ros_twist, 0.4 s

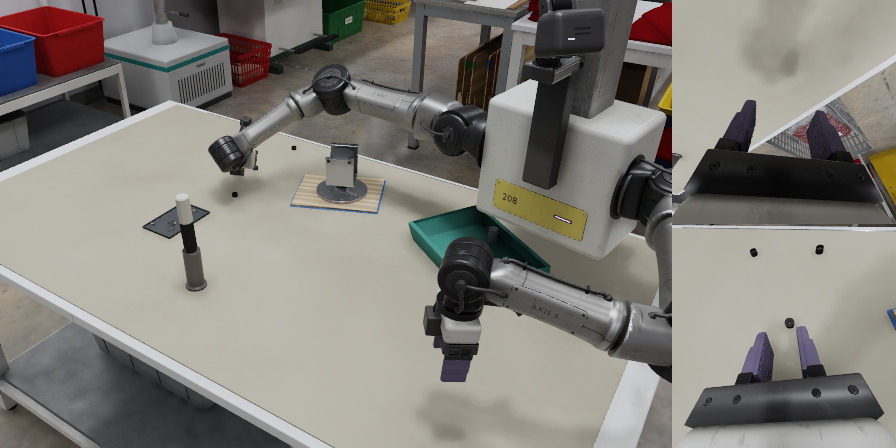R 195 -838 55, -71 -46 -53, -54 84 0, 32. L 551 109 166, 3 -4 -100, 71 71 0, 64. Base. Camera 1224 510 899, -61 -59 -53, -69 72 -1

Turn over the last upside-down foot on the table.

right_twist: {linear: {x: -0.070, y: -0.041, z: -0.023}, angular: {x: -0.05, y: 0.06, z: -0.46}}
right_gripper: {position: 0.032}
left_twist: {linear: {x: 0.000, y: 0.000, z: 0.000}, angular: {x: 0.00, y: 0.00, z: 0.00}}
left_gripper: {position: 0.064}
cmd_vel: {linear: {x: 0.000, y: 0.000}, angular: {z: 0.000}}
